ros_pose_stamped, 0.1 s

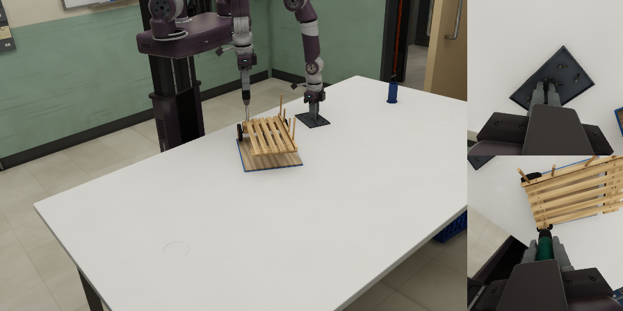R 291 -59 240, 0 1 -100, 63 -78 -1, 31. L 412 254 15, 1 0 -100, 1 -100 0, 10. Base. Camera 1249 -1344 794, -56 69 -47, 80 60 -8
right_pose: {position: {x: 0.2906, y: -0.0593, z: 0.2397}, orientation: {x: -0.942, y: -0.335, z: 0.000, w: 0.003}}
right_gripper: {position: 0.0313}
left_pose: {position: {x: 0.4124, y: 0.2540, z: 0.0152}, orientation: {x: -1.000, y: -0.005, z: -0.003, w: 0.000}}
left_gripper: {position: 0.0099}
base: {forward: 0.0000, left: 0.0000, turn_left: 0.000}

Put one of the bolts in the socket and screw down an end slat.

right_pose: {position: {x: 0.2902, y: -0.0588, z: 0.2362}, orientation: {x: -0.942, y: -0.335, z: 0.000, w: 0.002}}
right_gripper: {position: 0.0211}
left_pose: {position: {x: 0.4124, y: 0.2540, z: 0.0151}, orientation: {x: -1.000, y: -0.005, z: -0.003, w: 0.000}}
base: {forward: -0.0001, left: -0.0002, turn_left: 0.000}
